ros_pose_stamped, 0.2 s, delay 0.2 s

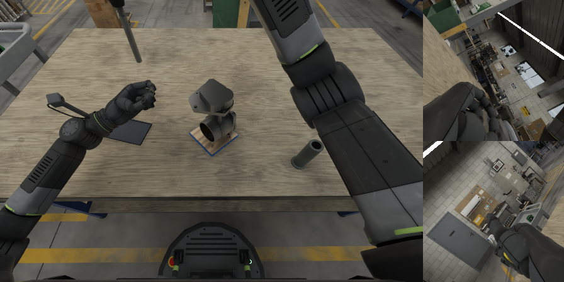R 432 203 1275, -61 80 1, 80 61 3, 0, tips 64 96 79, 22 46 74, 5 43 74, -11 42 74, -29 44 74. L 468 144 966, -13 -96 26, -99 13 0, 0, tips 18 -40 106, 19 -54 107, 7 -45 63, -10 -43 56, -22 -42 51. Base. Head 0 50. Camera 137 2 1270, 53 0 -85, 0 -100 0
right_pose: {position: {x: 0.4319, y: 0.2026, z: 1.2746}, orientation: {x: -0.302, y: -0.637, z: -0.326, w: 0.630}}
right_gripper: {position: 0.0000}
right_thumb: {thumb_x: 0.0641, thumb_y: 0.0955, thumb_z: 0.0795}
right_index: {index_x: 0.0219, index_y: 0.0457, index_z: 0.0737}
right_middle: {middle_x: 0.0049, middle_y: 0.0427, middle_z: 0.0738}
right_ring: {ring_x: -0.0112, ring_y: 0.0418, ring_z: 0.0737}
right_little: {little_x: -0.0285, little_y: 0.0440, little_z: 0.0738}
left_pose: {position: {x: 0.4680, y: 0.1440, z: 0.9659}, orientation: {x: 0.398, y: -0.458, z: 0.524, w: 0.597}}
left_gripper: {position: 0.0000}
left_thumb: {thumb_x: 0.0184, thumb_y: -0.0402, thumb_z: 0.1056}
left_index: {index_x: 0.0194, index_y: -0.0538, index_z: 0.1068}
left_middle: {middle_x: 0.0067, middle_y: -0.0450, middle_z: 0.0626}
left_ring: {ring_x: -0.0100, ring_y: -0.0434, ring_z: 0.0557}
left_little: {little_x: -0.0217, little_y: -0.0422, little_z: 0.0507}
base: {forward: 0.0000, left: 0.0000, turn_left: 0.000}
head: {pan: 0.000, tilt: 0.871}

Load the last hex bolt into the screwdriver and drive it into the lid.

right_pose: {position: {x: 0.4280, y: 0.1991, z: 1.2748}, orientation: {x: -0.271, y: -0.652, z: -0.293, w: 0.645}}
right_thumb: {thumb_x: 0.0637, thumb_y: 0.0957, thumb_z: 0.0795}
right_index: {index_x: 0.0220, index_y: 0.0461, index_z: 0.0700}
right_middle: {middle_x: 0.0049, middle_y: 0.0440, middle_z: 0.0701}
right_ring: {ring_x: -0.0113, ring_y: 0.0427, ring_z: 0.0707}
right_little: {little_x: -0.0287, little_y: 0.0437, little_z: 0.0724}
left_pose: {position: {x: 0.4647, y: 0.1465, z: 1.0091}, orientation: {x: 0.336, y: -0.516, z: 0.449, w: 0.647}}
left_thumb: {thumb_x: 0.0180, thumb_y: -0.0443, thumb_z: 0.1034}
left_index: {index_x: 0.0199, index_y: -0.0494, index_z: 0.1041}
left_ring: {ring_x: -0.0101, ring_y: -0.0437, ring_z: 0.0555}
left_little: {little_x: -0.0213, little_y: -0.0422, little_z: 0.0507}
base: {forward: 0.0000, left: 0.0001, turn_left: 0.000}
